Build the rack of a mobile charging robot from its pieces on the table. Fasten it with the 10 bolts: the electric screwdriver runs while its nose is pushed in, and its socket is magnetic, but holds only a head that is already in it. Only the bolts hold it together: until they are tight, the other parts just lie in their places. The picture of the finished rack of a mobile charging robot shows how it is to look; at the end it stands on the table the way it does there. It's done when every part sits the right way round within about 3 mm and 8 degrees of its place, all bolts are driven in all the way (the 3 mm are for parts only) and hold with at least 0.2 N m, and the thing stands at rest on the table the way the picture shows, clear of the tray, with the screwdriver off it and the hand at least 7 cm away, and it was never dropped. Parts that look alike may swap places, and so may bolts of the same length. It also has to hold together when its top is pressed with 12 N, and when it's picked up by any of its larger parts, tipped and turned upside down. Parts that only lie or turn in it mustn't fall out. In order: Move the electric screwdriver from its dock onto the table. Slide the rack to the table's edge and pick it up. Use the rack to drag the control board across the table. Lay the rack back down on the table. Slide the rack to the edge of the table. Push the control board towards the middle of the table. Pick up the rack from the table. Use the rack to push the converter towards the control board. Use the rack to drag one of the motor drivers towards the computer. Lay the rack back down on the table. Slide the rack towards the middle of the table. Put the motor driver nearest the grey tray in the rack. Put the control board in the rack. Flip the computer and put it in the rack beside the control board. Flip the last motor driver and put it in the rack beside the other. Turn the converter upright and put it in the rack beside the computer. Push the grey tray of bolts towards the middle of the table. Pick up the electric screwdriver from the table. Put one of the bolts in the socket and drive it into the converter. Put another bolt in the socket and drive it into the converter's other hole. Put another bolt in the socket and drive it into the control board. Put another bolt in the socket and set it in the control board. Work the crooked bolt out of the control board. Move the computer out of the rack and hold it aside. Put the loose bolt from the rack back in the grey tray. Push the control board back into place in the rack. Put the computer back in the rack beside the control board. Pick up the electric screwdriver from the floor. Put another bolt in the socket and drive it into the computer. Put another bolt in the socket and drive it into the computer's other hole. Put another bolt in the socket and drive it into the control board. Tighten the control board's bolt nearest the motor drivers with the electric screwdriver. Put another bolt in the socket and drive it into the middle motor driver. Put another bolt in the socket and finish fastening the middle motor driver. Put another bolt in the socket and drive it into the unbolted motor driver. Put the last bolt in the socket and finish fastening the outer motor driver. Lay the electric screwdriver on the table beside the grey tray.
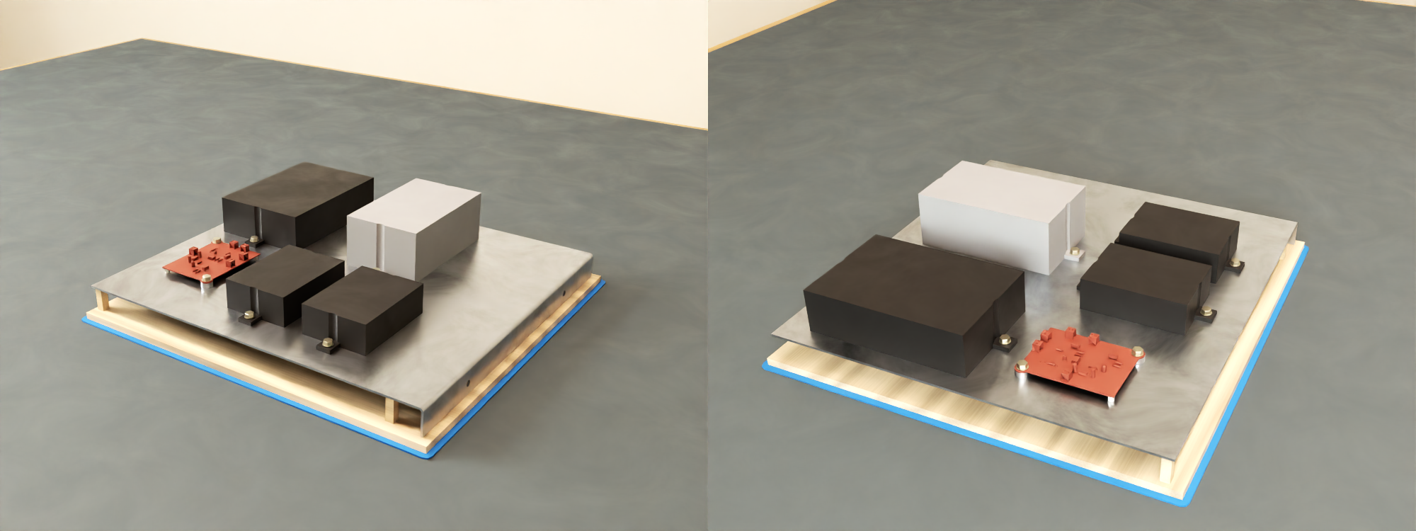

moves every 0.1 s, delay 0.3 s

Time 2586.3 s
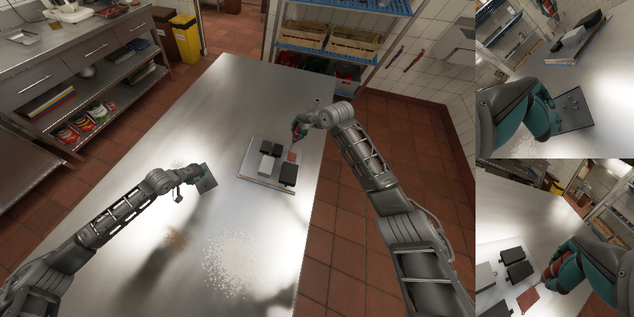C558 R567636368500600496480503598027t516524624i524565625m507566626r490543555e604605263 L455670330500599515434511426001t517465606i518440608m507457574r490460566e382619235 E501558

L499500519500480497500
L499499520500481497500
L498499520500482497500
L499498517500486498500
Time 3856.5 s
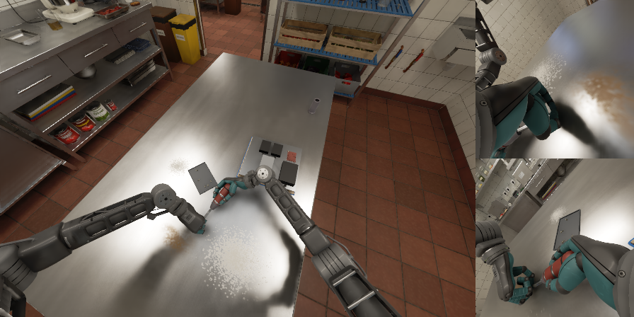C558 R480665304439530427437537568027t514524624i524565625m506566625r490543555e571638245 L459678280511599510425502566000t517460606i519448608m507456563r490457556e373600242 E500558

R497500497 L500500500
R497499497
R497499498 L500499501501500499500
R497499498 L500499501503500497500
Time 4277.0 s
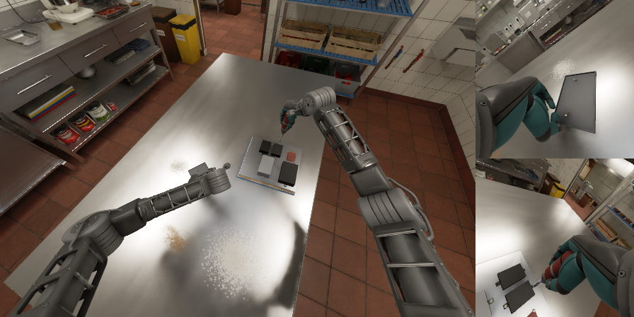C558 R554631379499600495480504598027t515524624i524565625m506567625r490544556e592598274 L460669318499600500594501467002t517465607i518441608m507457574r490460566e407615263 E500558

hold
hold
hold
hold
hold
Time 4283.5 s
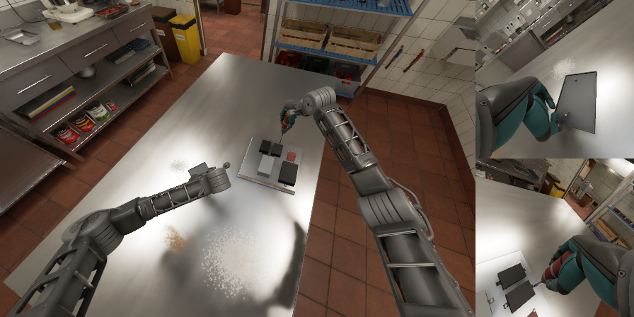C558 R554631379498600495480505598027t514524624i524565625m506567625r490544556e592598274 L460669318499600500595501467002t517465607i518441608m507457574r490460566e407614263 E500558

hold
hold
hold
hold
hold
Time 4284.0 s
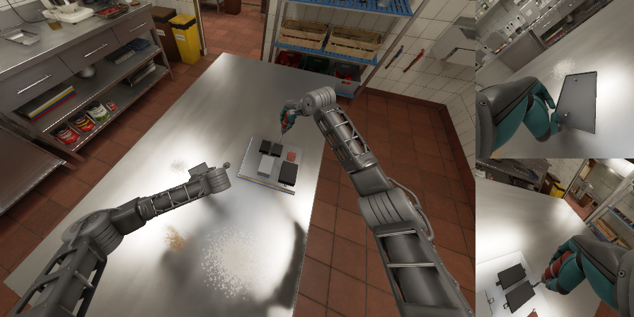C558 R554631379498600495480505598027t515524624i524565625m506567625r490544556e592598274 L460669318499600500595501467002t517465607i518441608m507457574r490460566e407614263 E500558

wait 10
Rt504531489
hold
hold
Rm500486495
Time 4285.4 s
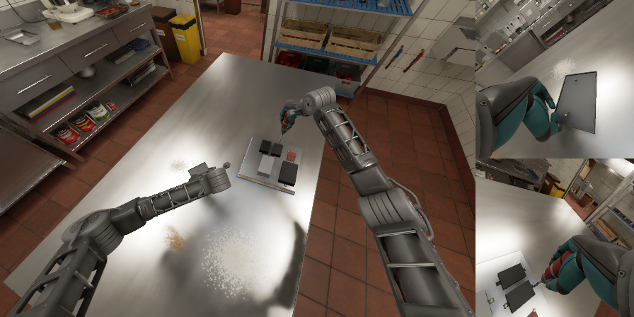C558 R554631379498600495480505598027t515524624i524565625m506567625r490544556e592598274 L460669318499600500595501467002t517465607i518441608m507457574r490460566e407614263 E500558

hold
hold
Rm500486494
hold
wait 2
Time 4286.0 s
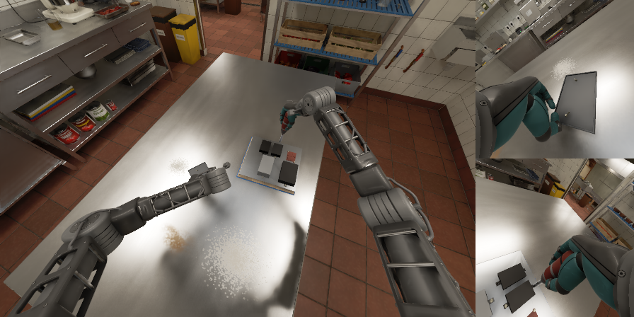C558 R554631379498600495480505598027t516524624i524565625m506567625r490544556e592598274 L460669318499600500595501467002t517465607i518441608m507457574r490460566e407614263 E500558

hold
hold
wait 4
Ri497486495
hold
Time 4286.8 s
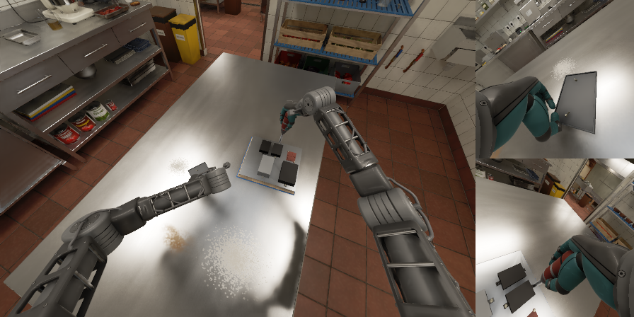C558 R554631379498600495480505598027t516524624i524565625m507567625r490544556e592598274 L460669318499600500595501467002t517465607i518441608m507457574r490460566e407614263 E500558

hold
hold
R500502501
R499507502
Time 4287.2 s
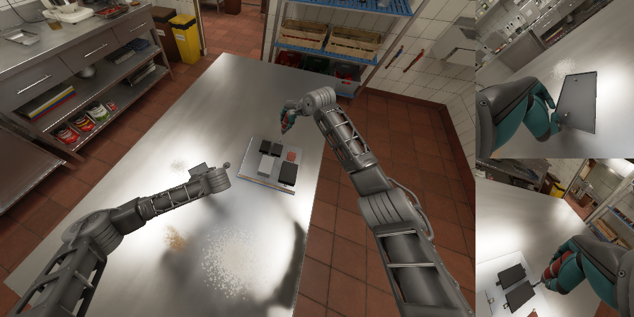C558 R554631379498600495480505598027t516524624i523565625m507567625r490544556e592598274 L460669318499600500595501467002t517465607i518441608m507457574r490460566e407614263 E500558

R498510501500500501500
R498509500
R499505499
hold
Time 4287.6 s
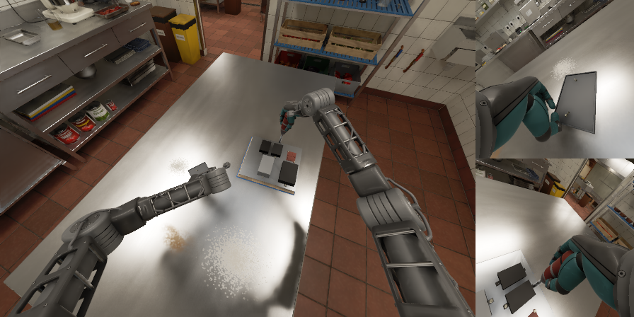C558 R554633379498600495480505598027t516524624i523565625m507567625r490544556e591598274 L460669318499600500595501467002t517465607i518441608m507457574r490460566e407614263 E500558

hold
hold
L500500500
hold
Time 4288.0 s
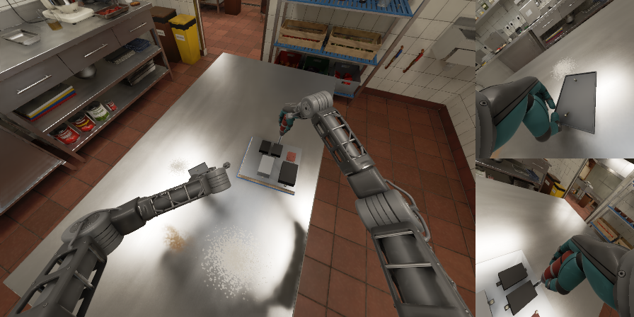C558 R554635379498600495480504598027t516524624i523565625m507566625r490544556e591599274 L460669318499600500595501467002t517465607i518441608m507457574r490460566e407614263 E500558

hold
R500502500
R500504499t502531489
R500505499
R500506499
R500506499
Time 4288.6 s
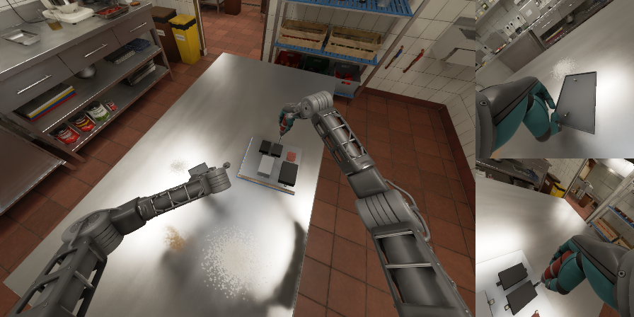C558 R554635379498600495480504598027t516524624i523565625m507566625r490544556e591599274 L460669318499600500595501467002t517465607i518441608m507457574r490460566e407614263 E500558

Rt503531489
hold
hold
hold
